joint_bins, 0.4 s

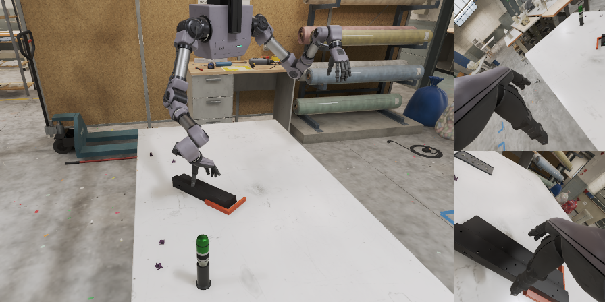R joints 14 29 65 61 -98 -115, 384 -416 84, 0 -1 -100, -23 97 -1, 96, tips 15 -12 123, 26 106 124, 5 107 125, -16 106 122, -40 102 103. L joints 26 36 123 55 -103 0, 500 331 460, 0 0 -100, -87 50 0, 96, tips 15 12 123, 26 -105 124, 5 -106 125, -16 -106 122, -40 -102 103. Torso joints 605. Base. Camera 1368 -1118 831, -68 58 -45, 64 76 2

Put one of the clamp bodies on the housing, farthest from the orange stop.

116 144 170 150 116 158 255 128 128 128 128 128 128 128 128 128 128 128 128 128 128 128 128 128 128 128 128 128 255 128 128 128 128 128 128 128 128 128 128 128 128 128 128 128 128 128 128 128
